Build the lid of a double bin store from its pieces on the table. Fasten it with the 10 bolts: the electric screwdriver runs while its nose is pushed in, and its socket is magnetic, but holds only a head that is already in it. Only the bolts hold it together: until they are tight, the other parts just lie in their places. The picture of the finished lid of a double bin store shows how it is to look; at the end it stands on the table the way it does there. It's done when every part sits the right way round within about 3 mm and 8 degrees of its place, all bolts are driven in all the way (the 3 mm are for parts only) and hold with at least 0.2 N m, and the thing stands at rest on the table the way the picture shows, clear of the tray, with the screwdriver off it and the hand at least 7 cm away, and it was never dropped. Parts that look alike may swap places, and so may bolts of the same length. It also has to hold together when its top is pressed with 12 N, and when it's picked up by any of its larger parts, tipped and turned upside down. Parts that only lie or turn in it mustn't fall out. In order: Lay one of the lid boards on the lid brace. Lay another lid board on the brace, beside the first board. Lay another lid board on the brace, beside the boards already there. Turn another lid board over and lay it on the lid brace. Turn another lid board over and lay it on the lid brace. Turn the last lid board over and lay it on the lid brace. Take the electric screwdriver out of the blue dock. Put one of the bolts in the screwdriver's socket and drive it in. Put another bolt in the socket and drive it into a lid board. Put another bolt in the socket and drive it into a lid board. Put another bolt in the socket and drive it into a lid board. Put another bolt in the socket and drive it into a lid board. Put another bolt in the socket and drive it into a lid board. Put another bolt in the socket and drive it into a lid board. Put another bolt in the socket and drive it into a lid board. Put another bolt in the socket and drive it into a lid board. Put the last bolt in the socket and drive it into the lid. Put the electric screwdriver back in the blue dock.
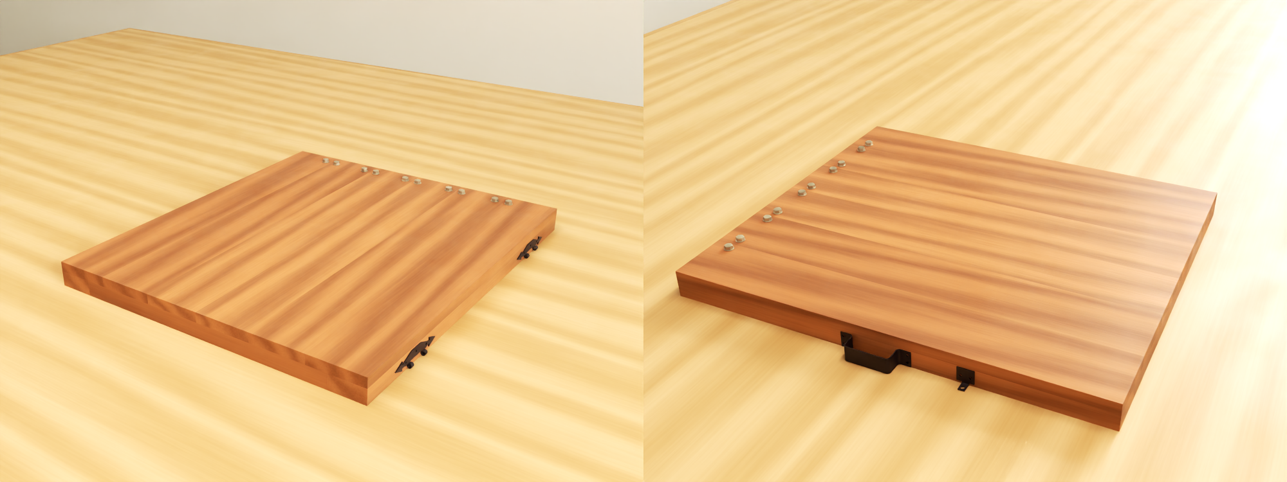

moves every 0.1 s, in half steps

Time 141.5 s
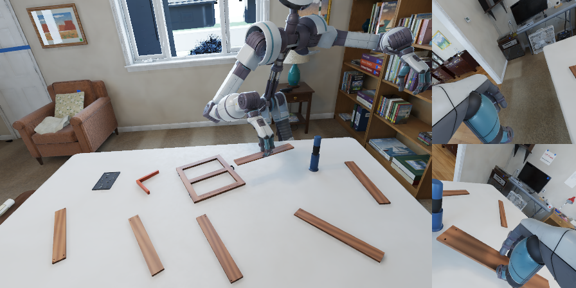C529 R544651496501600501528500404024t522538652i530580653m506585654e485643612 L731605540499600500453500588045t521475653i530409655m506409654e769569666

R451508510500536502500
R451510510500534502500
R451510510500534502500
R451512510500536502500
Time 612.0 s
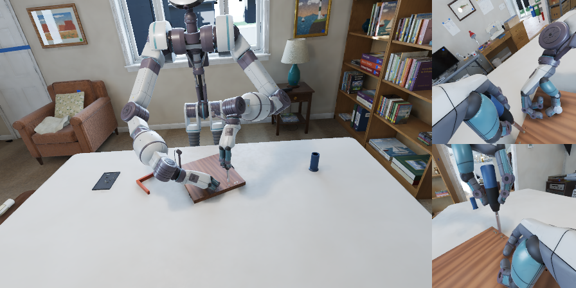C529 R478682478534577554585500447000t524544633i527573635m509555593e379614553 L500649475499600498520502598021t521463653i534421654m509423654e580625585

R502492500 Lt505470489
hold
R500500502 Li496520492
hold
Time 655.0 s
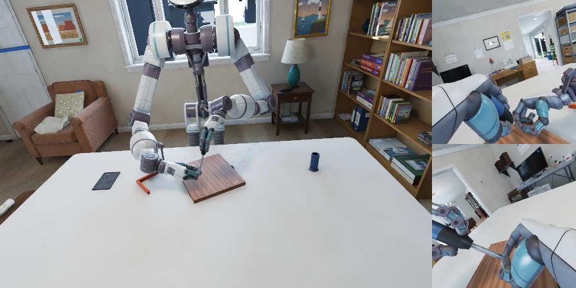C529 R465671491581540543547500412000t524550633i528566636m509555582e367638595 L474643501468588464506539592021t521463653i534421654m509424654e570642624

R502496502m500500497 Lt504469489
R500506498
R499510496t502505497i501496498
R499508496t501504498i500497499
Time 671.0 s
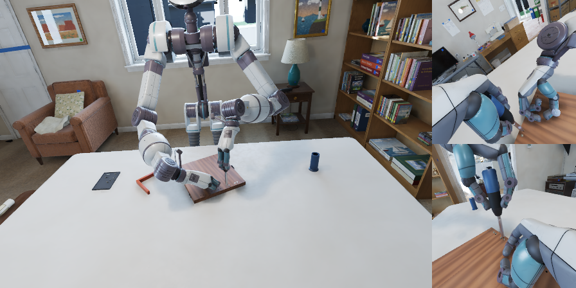C529 R479682478535576555585500447000t524544633i527572636m509555593e388623559 L498651474497600497521503598021t522464653i534421654m509424654e579626585

L500496502
hold
L500500500
L500504500
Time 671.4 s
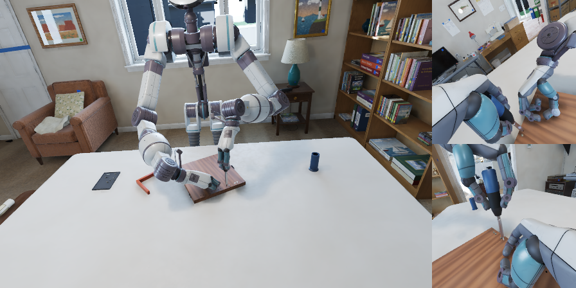C529 R479682478535576555585500447000t524544633i527572636m509555593e388623559 L498651474497600498521503598021t522464653i534421654m509424654e579626585

L500508500
L500508500
L500510500
L500510502
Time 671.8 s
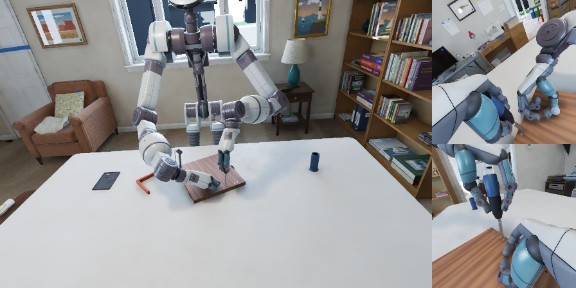C529 R479682478535576555585500447000t524544633i527572636m509555593e388623559 L498654474497600497521503598021t522464653i534421654m509424654e578626586

L498508502
L500498500
hold
hold
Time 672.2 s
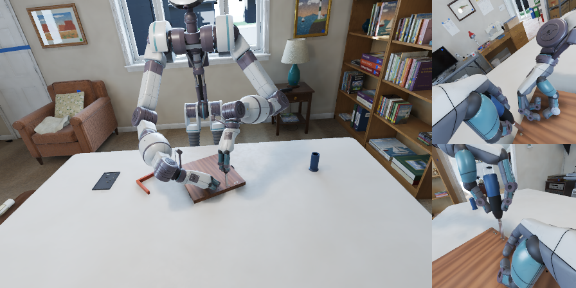C529 R479682478535576555585500447000t524544633i527572636m509555593e388623559 L498654474497600498521503598021t522464653i534421654m509424654e578626586

hold
hold
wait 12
L498502502
L498508502
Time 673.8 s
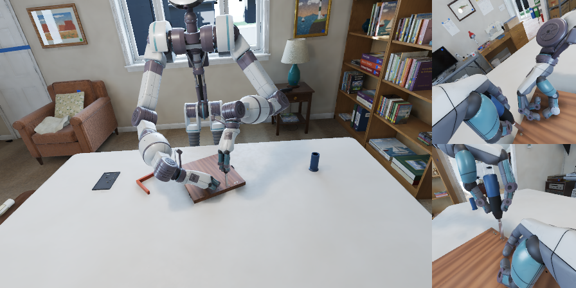C529 R479682478535576555585500447000t524544633i527572636m509555593e388623559 L498654474497600497521503598021t522464653i534421654m509424654e578626586

L500512502
L500516500
L500514500
hold
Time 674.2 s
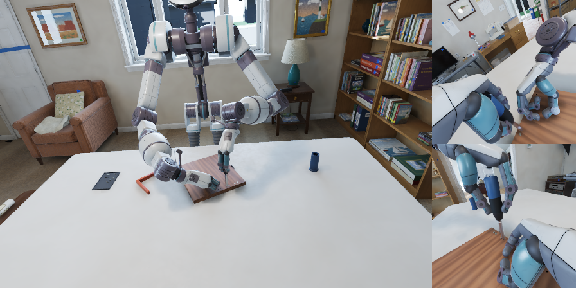C529 R479682478535576555585500447000t524544633i527572636m509555593e388623559 L498655474497600497521503598021t522464653i534421654m509424654e578627587

hold
hold
L502510500
hold
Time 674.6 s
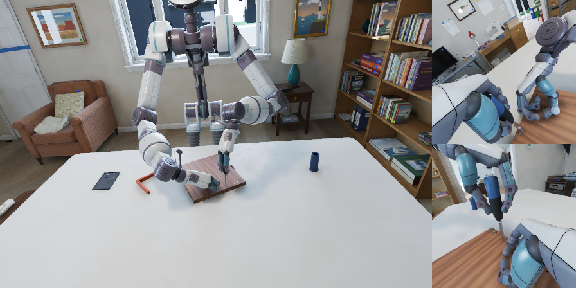C529 R479682478535576555585500447000t524544633i527572636m509555593e388623559 L498655474497600497521503598021t522464653i534421654m509424654e578627587

hold
L500510500
Li496521492
hold
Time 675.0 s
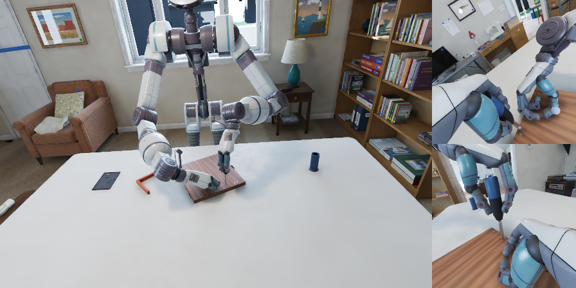C529 R479682478535576555585500447000t524544633i527572636m509555593e388623559 L498655474497600497521503598021t522464653i534421654m509424654e578627587

L500510500
hold
L500512500
hold
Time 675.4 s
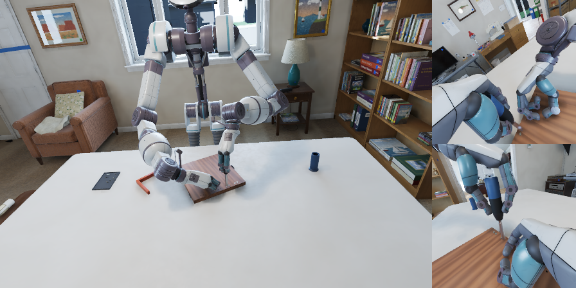C529 R479682478535576555585500447000t524544633i527572636m509555593e388623559 L498655474497600497521503598021t522464653i533421654m509424654e578627587

hold
hold
hold
hold
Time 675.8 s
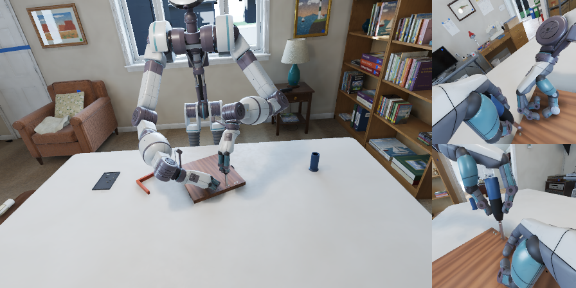C529 R479682478535576555585500447000t524544633i527572636m509555593e388623559 L498655474497600497521503598021t522464653i533421654m509424654e578627587

hold
L502512502
hold
hold
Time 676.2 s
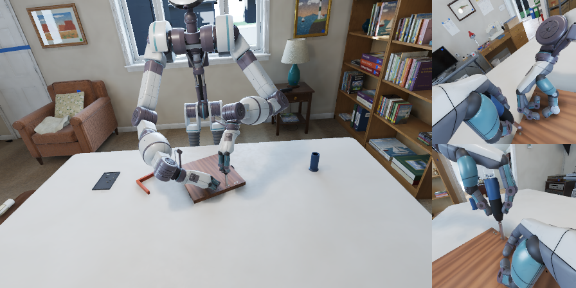C529 R479682478535576555585500447000t524544633i527572636m509555593e388623559 L498655474497600497521503598021t522464653i533421654m509424654e578627587

hold
hold
hold
hold
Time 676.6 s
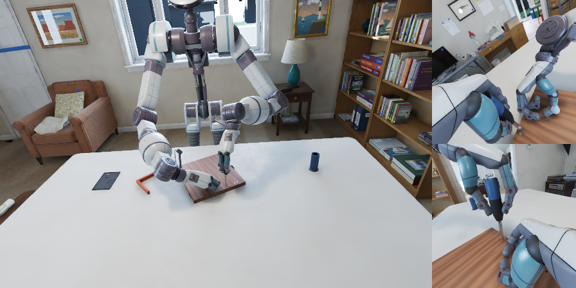C529 R479682478535576555585500447000t524544633i527572636m509555593e388623559 L498655474497600497521503598021t522464653i533421654m509424654e578627587

L500512500
hold
hold
hold
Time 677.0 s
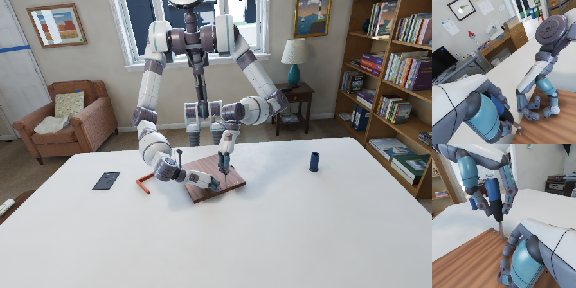C529 R479682478535576555585500447000t524544633i527572636m509555593e388623559 L498656474497600497521503598021t522464653i533421654m509424654e578627587

Lt503469489
hold
L500512502i497521493
hold
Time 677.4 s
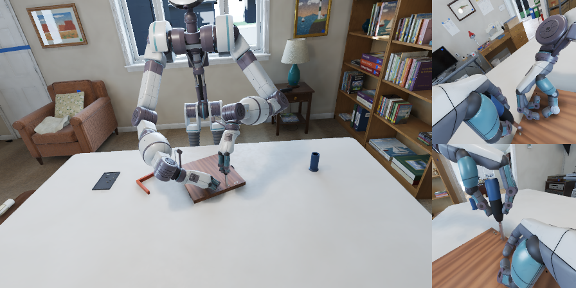C529 R479682478535576555585500447000t524544633i527572636m509555593e388623559 L498656474497600497521503598021t522464653i533421654m509424654e578627587

hold
hold
L502512500
hold
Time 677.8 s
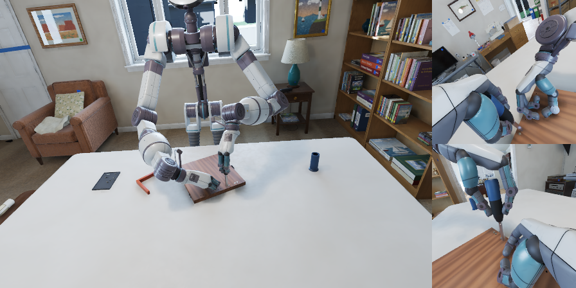C529 R479682478535576555585500447000t524544633i527572636m509555593e388623559 L498656474497600497521504598021t522463653i534421655m509424654e578627587

hold
hold
Li497521492
L500512502t494469489m500505498
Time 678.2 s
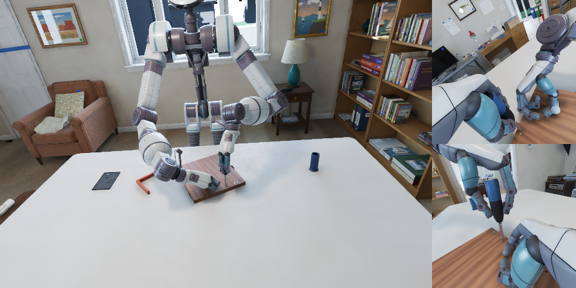C529 R479682478535576555585500447000t524544633i527572636m509555593e388623559 L498656474497600497520503598019t532463653i533419655m509430652e578627587

Lt490470489i498523492m500502499
Lt486471489m501500499
Lm500505497
Lt499472490m500510496
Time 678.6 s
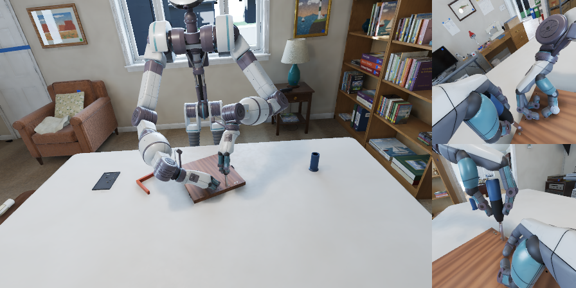C529 R479682478535576555585500447000t524544633i527572636m509555593e388623559 L498656474497600497521504598020t519462652i534420655m509422654e578627587

Lt504472490m500513495
R500506498 L502510500t506472490
R500510498 L502508500
R500510500 L502506502
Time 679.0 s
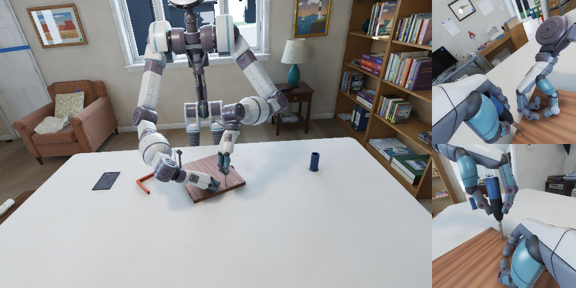C529 R479683478535576555585500447000t524544633i527572636m509555593e389623559 L498656474497600497521504598020t519462652i535421654m509422654e578627587

R502508500 L502504502m499512496
R502506500 L502500500t505471490
L500496500
L500492500t506471490
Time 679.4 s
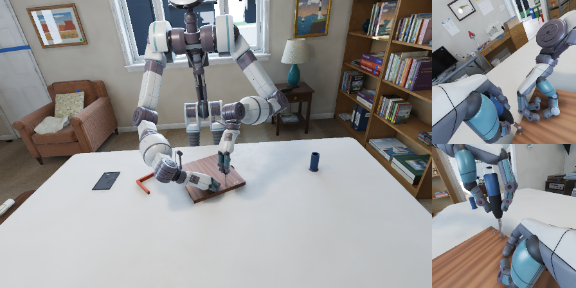C529 R479684478535576555585500447000t525544633i527572636m509555593e389623559 L498655474497600497521503598020t519463652i535421654m509423654e578627587

Rt499499500 L500484500
L502474500
R500500502 L500476502m500511496
R500496502 L500482502
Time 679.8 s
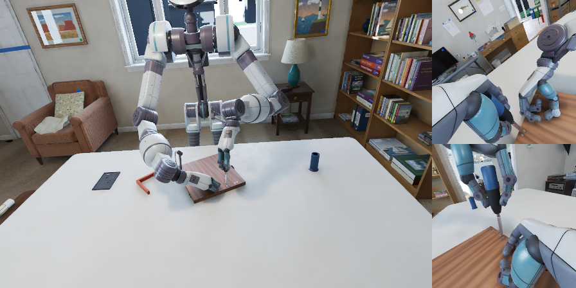C529 R479684478535576555585500447000t524543633i527572636m509555593e389623559 L498651474497600497521503598021t520463653i534421655m509424654e578626586

R498490500 L500488500
R498486500
R500490502 Lt505470489
R500496502
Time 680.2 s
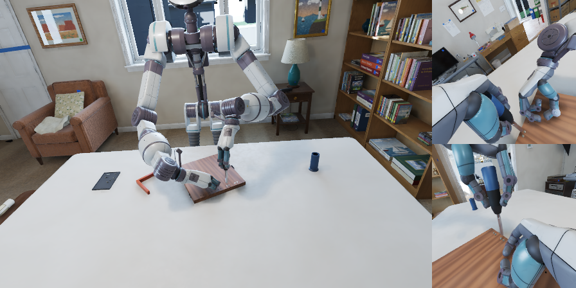C529 R479681478535576554585500447000t524543633i527572636m509555593e388623559 L498649474497600497521503598021t521463653i534421655m509424654e579626585

Li496522492
hold
Lt505470489
hold
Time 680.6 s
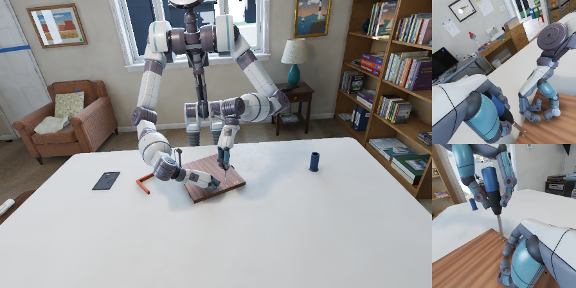C529 R479681478535576555585500447000t524543633i527572636m509555593e388623559 L498649474497600497521503598021t521463653i534421655m509424654e579626585

Lm500510496
Lt505470489
hold
hold
Lt505470489
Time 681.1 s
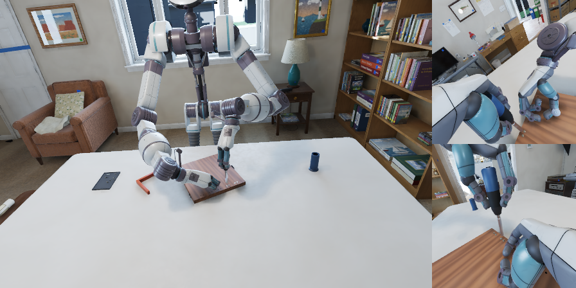C529 R479681478535576555585500447000t524543633i527572636m509555593e388623559 L498650474497600497521503598021t521463653i534421655m509424654e579626585

hold
hold
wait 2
Lt505470489
hold
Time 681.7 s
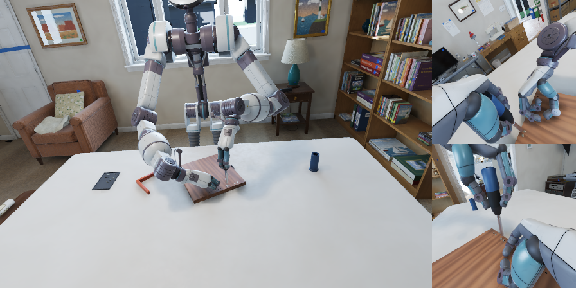C529 R479681478535576555585500447000t524543633i527572636m509555593e388623559 L498650474497600497521503598021t522463653i534421655m509424654e579626585

hold
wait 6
Lt505470489
Li495523491
hold
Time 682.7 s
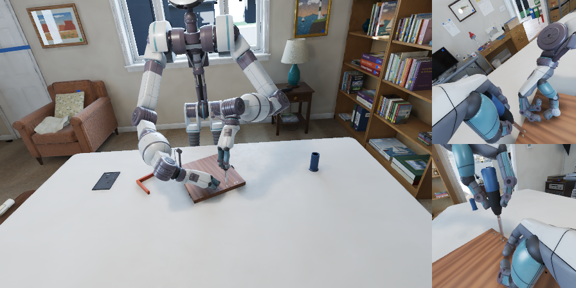C529 R479681478535576555585500447000t524543633i527572636m509555593e388623559 L498650474497600497521503598021t522464653i533420655m509424653e579626585

Li496522491m500509497
Li497522492
Lt504469489
hold
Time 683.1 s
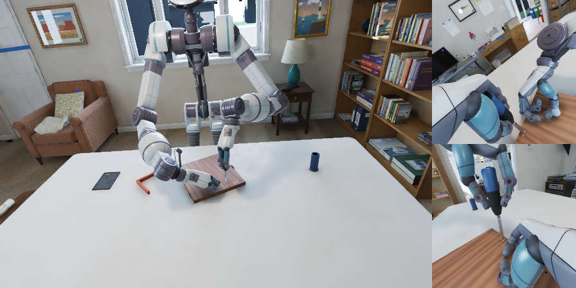C529 R479681478535576555585500447000t524543633i527572636m509555593e388623559 L498650474497600497521503598021t523464653i533420655m509425654e579626585

hold
Lt503469489
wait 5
Lt502469489
hold
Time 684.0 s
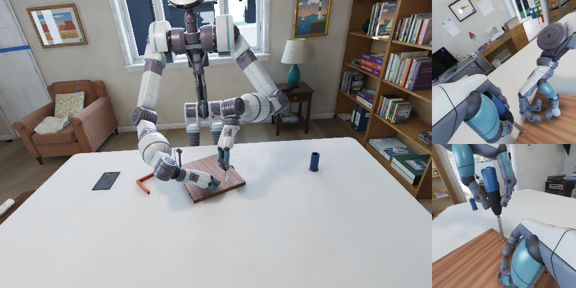C529 R479681478535576555585500447000t524543633i527572636m509555593e388623559 L498650474497600497521503598021t523464653i533420655m509424654e579626585

hold
hold
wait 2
R498496500 L498496502
R494492501500502500500 L495492505498500500500
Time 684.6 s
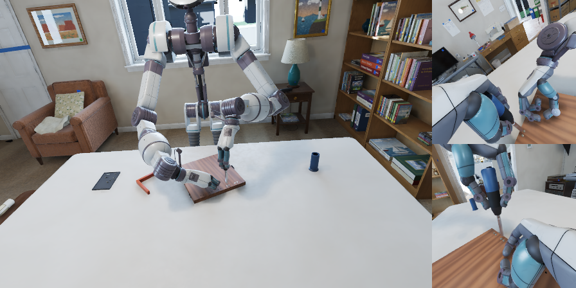C529 R478680478535576555584500446000t524543633i527572636m509555593e388623559 L498649474497600497521503598021t522463653i533420655m509424654e579626585

R482486504500506502500 L489486515495498503500
R467480509501512506500 L481482525491498508500
R451474512500518508500 L471480539488498513500t502470489
R438470515500524510500 L464480551483496518500
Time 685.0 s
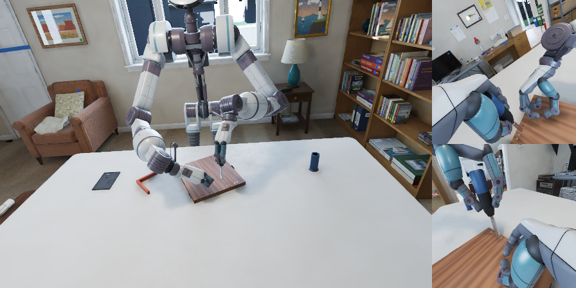C529 R470676479536578551578504438000t524543633i527572636m509555593e378624564 L493646480490599490519512598021t522463653i533420655m509424654e579628590

R428472519502530510500 L458486560480496521500
R421474521501532512500 L454490565478496523500
R417480522501532514500 L454494565478494523500
R417482522503534514500 L454498563478494523500
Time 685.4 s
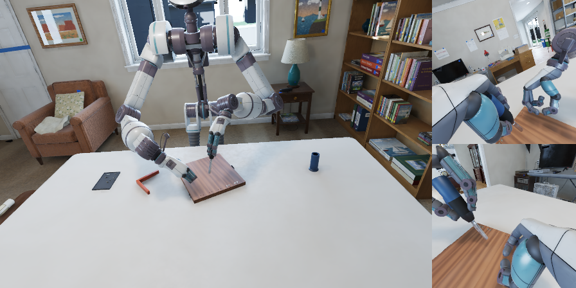C529 R453671483540582542560511421000t524543633i527572636m509555593e359624576 L482643493474593473511530595021t521463653i533420655m509424654e577636609

R417488522502534512500e420484556 L458502554482496520500
R416490520501534512500 L466502542487498515500
R416492520501534514500 L473502528491498508500
R417492522501534514500 L483502516495498505500
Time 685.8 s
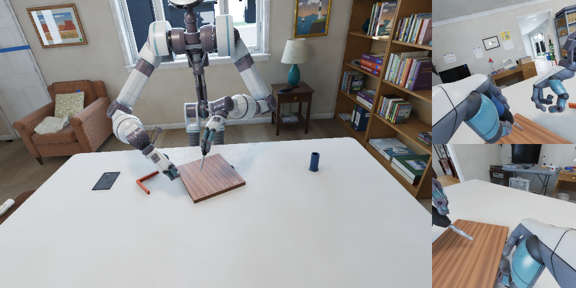C529 R435669487541586532536517408000t524543633i527572636m509555593e342620589 L475644501466587464506540592021t521463653i533420655m509424654e571642624

R417494522501532514500 L489502506498500502500
R417496524501532514500 L497500503
R417498524503534516500
R417498522503534516500
